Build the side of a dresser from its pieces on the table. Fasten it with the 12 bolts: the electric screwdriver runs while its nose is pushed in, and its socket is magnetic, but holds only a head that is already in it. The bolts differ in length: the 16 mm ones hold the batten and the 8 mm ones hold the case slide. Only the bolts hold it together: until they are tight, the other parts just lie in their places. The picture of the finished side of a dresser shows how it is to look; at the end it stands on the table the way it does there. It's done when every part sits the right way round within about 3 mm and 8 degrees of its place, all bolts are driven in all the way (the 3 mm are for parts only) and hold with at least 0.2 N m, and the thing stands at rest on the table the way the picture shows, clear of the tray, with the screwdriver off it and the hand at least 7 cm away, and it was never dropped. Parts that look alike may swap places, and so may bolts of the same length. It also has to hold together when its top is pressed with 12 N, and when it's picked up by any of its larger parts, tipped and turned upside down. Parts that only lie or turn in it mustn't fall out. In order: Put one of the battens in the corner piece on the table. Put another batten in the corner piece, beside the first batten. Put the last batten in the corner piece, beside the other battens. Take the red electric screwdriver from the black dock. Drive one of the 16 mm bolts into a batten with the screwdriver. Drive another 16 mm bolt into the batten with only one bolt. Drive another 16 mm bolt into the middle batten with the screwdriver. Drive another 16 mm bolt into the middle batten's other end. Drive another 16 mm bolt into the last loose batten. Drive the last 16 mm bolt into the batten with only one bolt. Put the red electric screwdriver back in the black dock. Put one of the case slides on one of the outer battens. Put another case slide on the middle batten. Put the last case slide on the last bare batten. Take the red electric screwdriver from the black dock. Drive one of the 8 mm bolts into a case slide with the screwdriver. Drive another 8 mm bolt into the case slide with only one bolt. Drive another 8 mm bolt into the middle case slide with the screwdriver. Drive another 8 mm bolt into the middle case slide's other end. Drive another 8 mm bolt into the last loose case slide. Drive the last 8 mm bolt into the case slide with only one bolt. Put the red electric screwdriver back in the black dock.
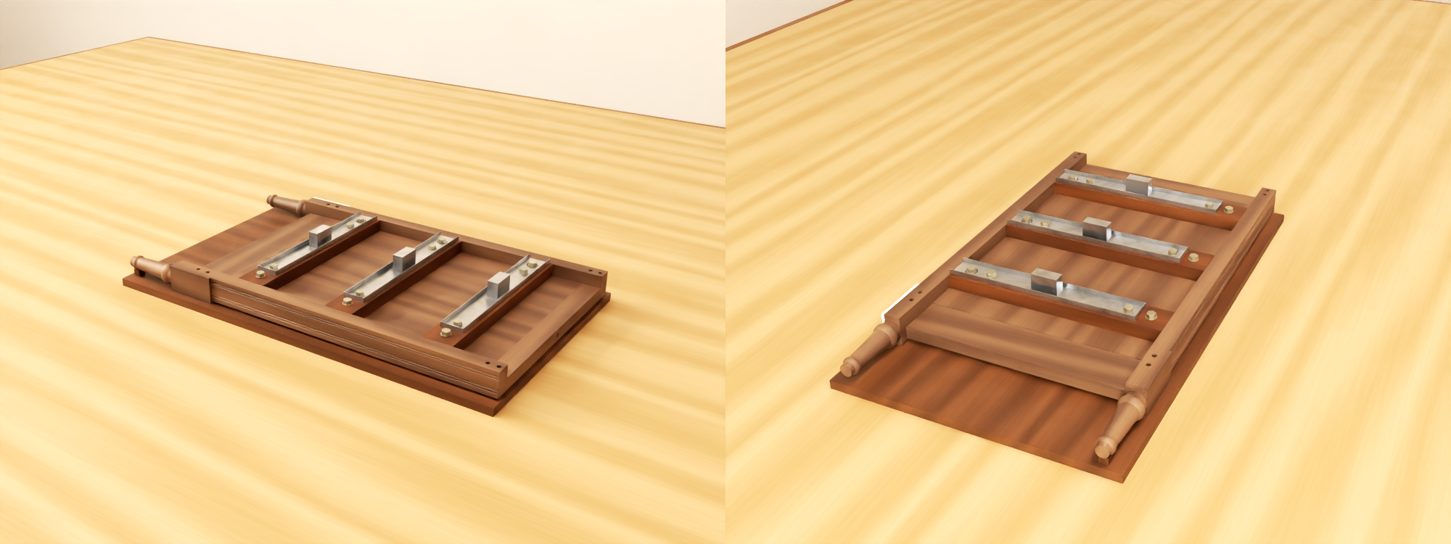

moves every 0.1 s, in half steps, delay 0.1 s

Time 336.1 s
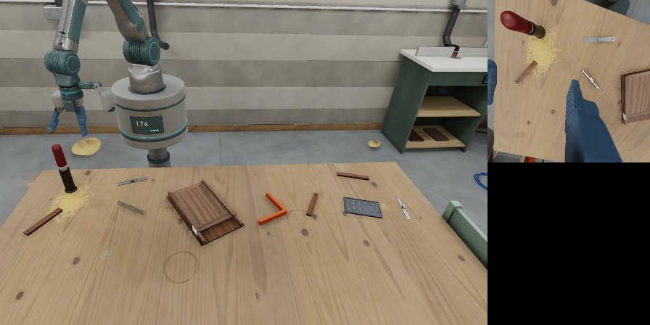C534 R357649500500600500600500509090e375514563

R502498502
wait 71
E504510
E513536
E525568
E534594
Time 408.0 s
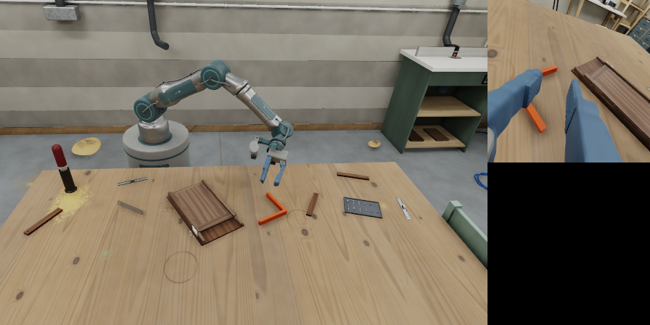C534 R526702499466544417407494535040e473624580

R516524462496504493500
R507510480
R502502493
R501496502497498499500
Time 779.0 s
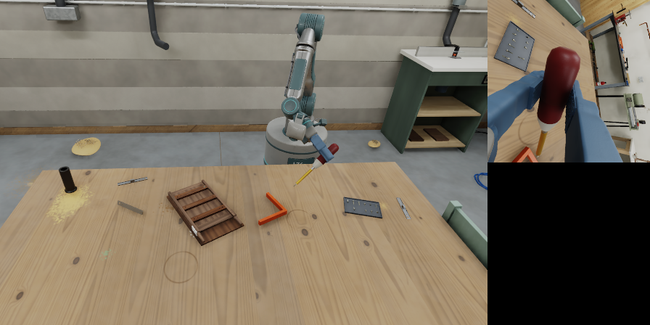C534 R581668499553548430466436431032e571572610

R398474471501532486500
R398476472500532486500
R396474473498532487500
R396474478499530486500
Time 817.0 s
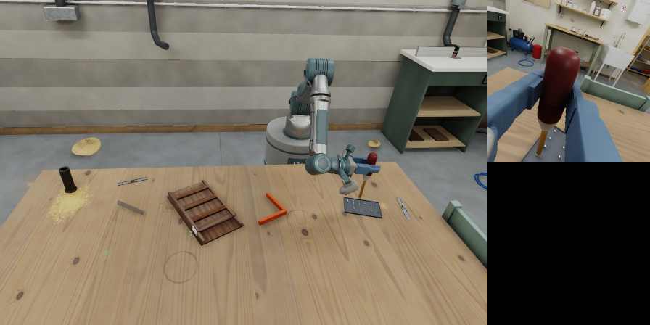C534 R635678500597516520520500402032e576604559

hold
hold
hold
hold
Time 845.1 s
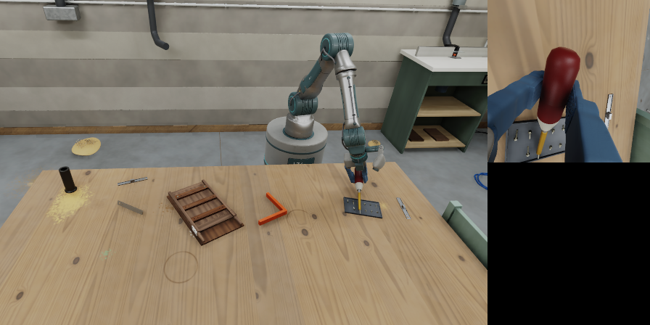C534 R638713528541591511588464470032e595584583

R500498503500496510500
R501500504502496516500
R501498502502496513500
R499496498
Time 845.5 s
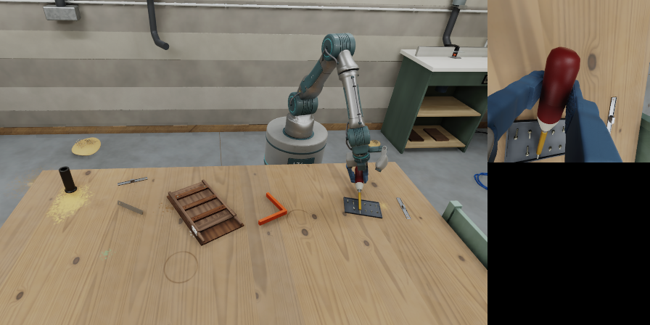C534 R638714528533594513592472472032e597585583

R496496498
R497498499
R497496499
R497496499499500503500
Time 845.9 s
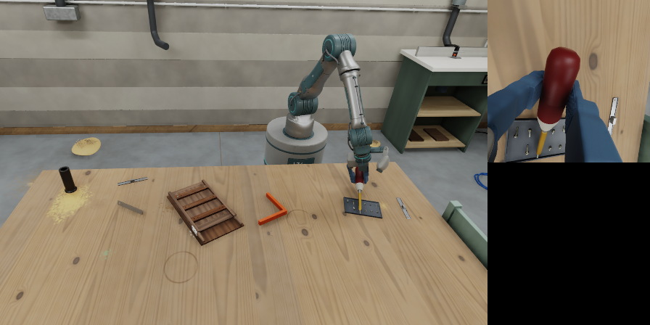C534 R638714528532594513592472472032e597585583

R495498499501496509500
R496500500501494518500
R496500500503492521500
R496500500502492517500
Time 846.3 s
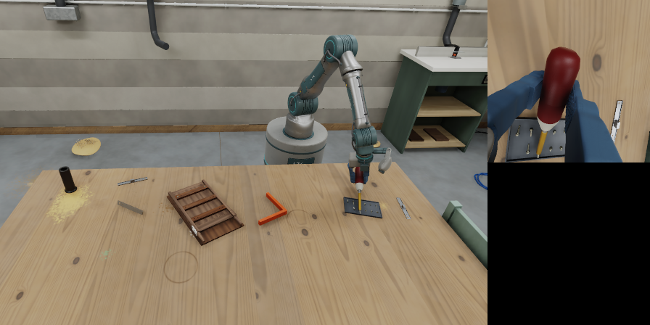C534 R637714528524596516595480474032e599586582

R500496500499500498500
R502492499494506481500
R500490496494510470500
R502488495494512470500
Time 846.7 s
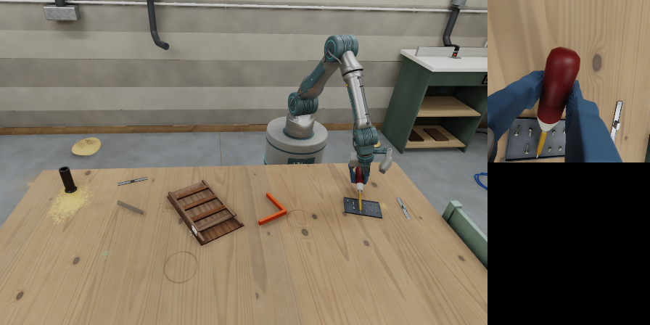C534 R638714528531594514592473473032e597585582

R501488495495512471500
R501490494496510479500
R499496498499502498500
R497500500502494519500
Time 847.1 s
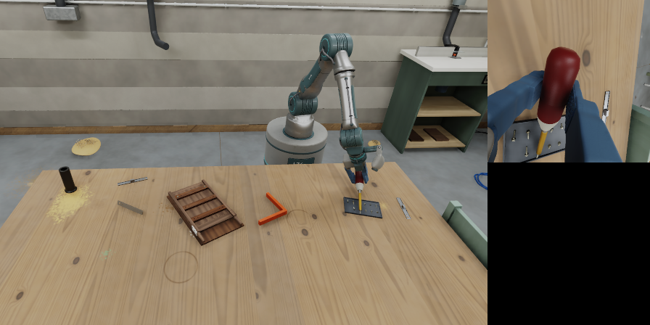C534 R638713527544589510587461469032e594585583

R497502502504490530500
R495502504504490529500
R494500502502492518500
R496496502
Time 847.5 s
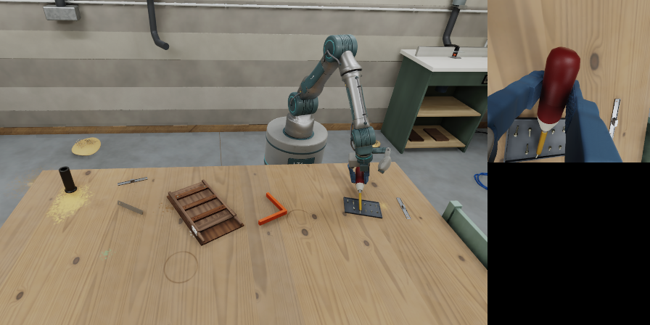C534 R638714528527595515594477473032e598586582

R497492504
R499490507
R499488512
R499486512
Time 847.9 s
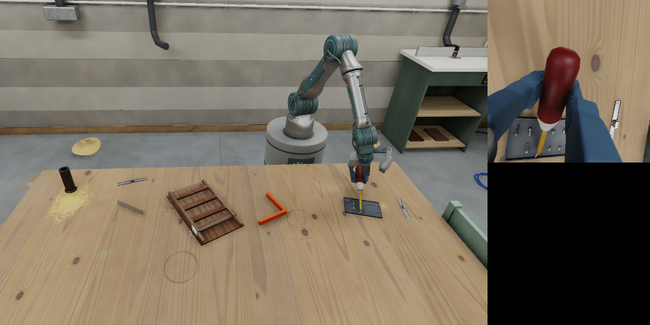C534 R638713529527595515594478474032e598585583

R500484509
R499484507
R498488505
R499492503
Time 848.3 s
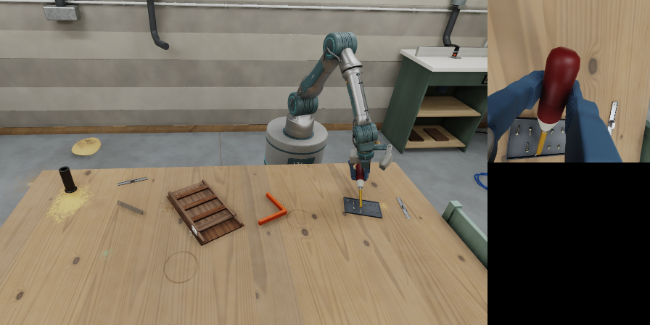C534 R638711530527595515594478474032e598584585

hold
hold
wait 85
R498494501
R499488503
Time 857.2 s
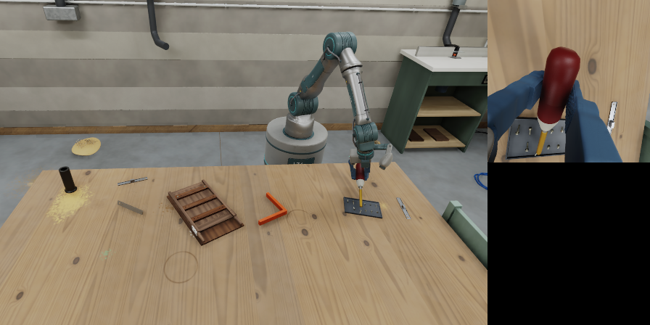C534 R638711530527595515594478474032e598584585

R499480503
R503468501502504499500
R509458495505510497500
R518448486512518494500
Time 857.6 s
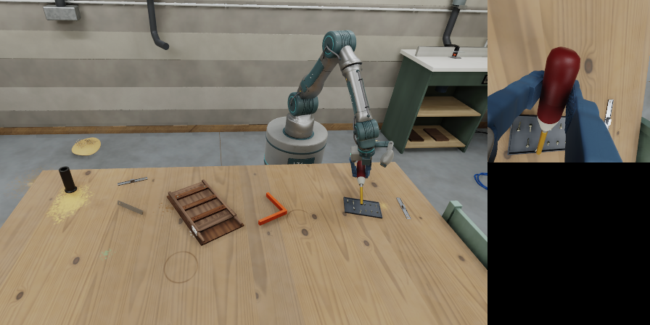C534 R639705530528595516593478470032e597582588

R525442475521528488500
R531434465527536484500
R531432457530540480500
R526434452530540477500
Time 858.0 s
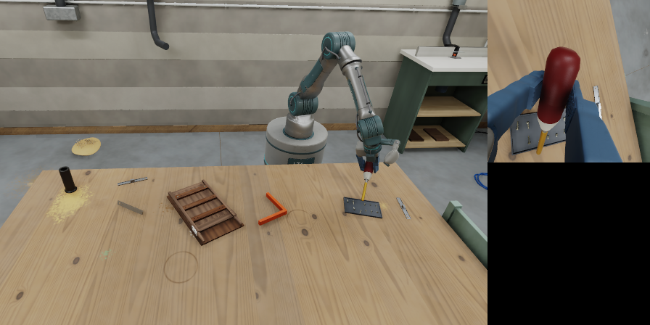C534 R645695524540589523583477449032e596584585

R519440446530540476500
R509446442529540473500
R501450440529538472500
R491454438530538470500
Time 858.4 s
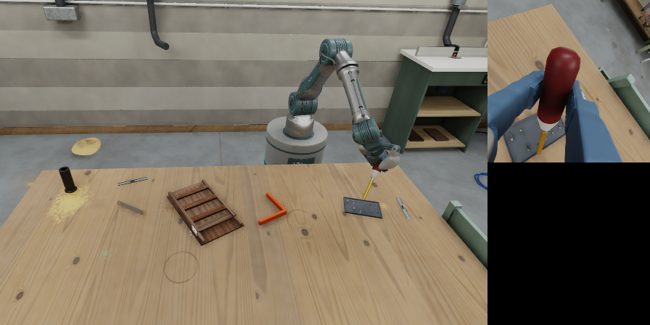C534 R648682510565572527556479420032e591590575

R485460438529536469500
R477468439527536467500
R470474442528534465500
R461482446526532463500
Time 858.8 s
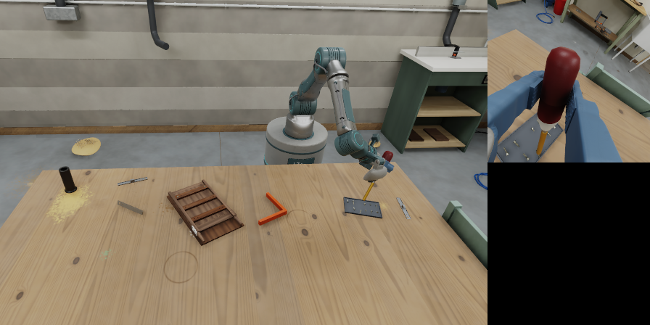C534 R645676499583552521533486407032e586594569

R453494449523532461500
R451506458522528462500
R455518469519524467500
R468524482511516477500
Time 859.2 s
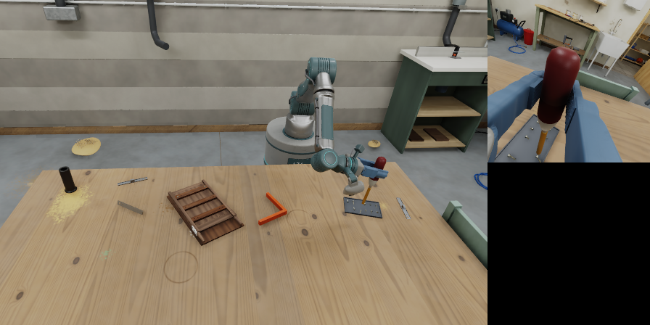C534 R634677487597522507508499400032e575605558

R482524495505508488500
R496514500
R500504502
R500496502500500500500
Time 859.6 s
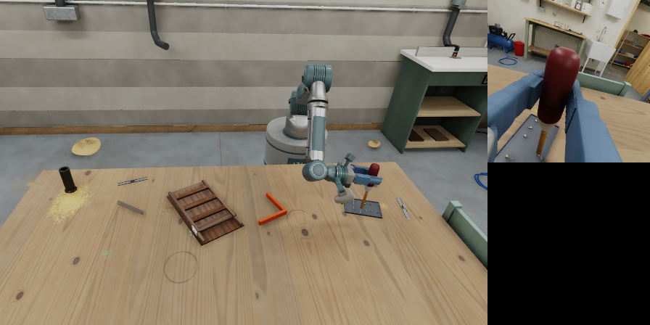C534 R632681486599516504504500400032e574608556

hold
hold
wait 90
R504504504
R506512506
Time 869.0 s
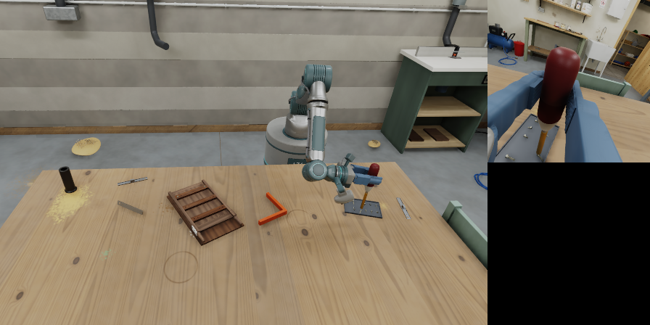C534 R632680486599516504504500400032e574608556

R506514506
R502510504
R500508502
R500506502
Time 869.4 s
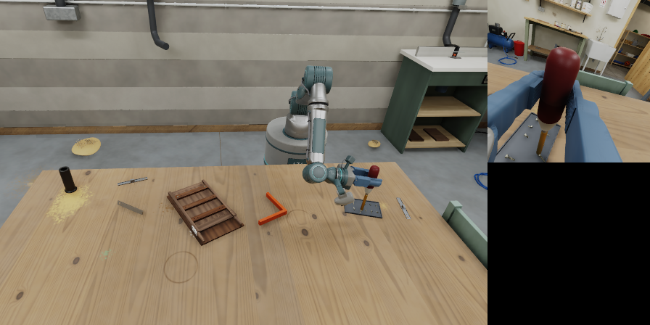C534 R633684487599516504504501400032e574610555

hold
hold
R502502506500492502500
R504502512498480502500
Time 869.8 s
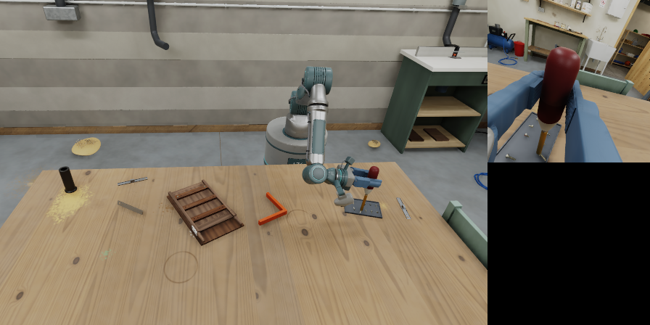C534 R633684487599516505504501400032e574611554

R505498512498472500500
R505494513500466500500
R504494511500464500500
R504496509500466498500
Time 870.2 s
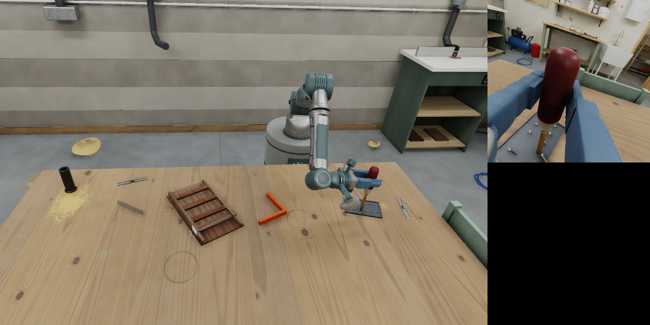C534 R633684489595517526526501403032e576619548

R499498502501478498500
R498498493
R499496493
hold
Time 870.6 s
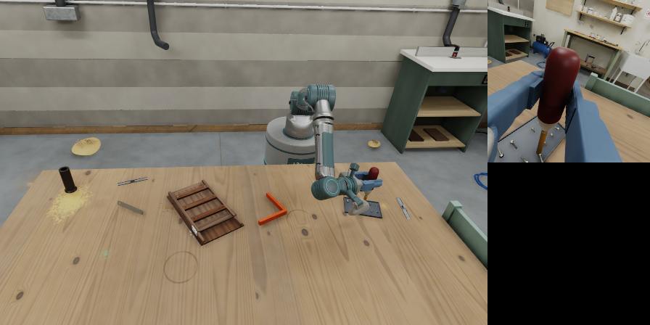C534 R633685489591516538539500408032e577625545

hold
R500496504
R500492504
R500490504
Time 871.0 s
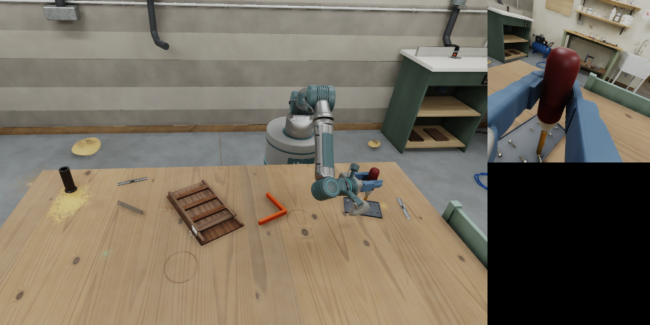C534 R633685488591516538538500408032e577625545

R501486503
R501484503
R504480506498498504500
R509480510496494509500
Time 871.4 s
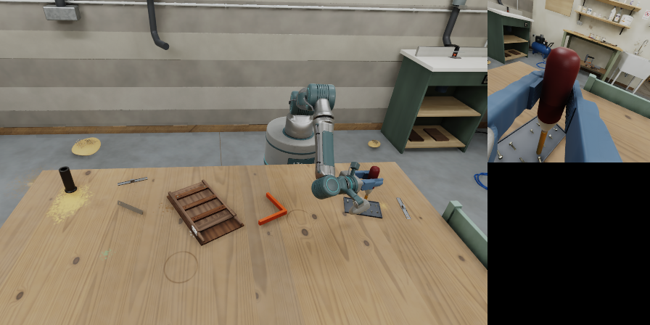C534 R634682488591516538538500408032e577623546

R522482520493484517500
R534488528490476524500
R541496539484470530500
R544504549479466534500
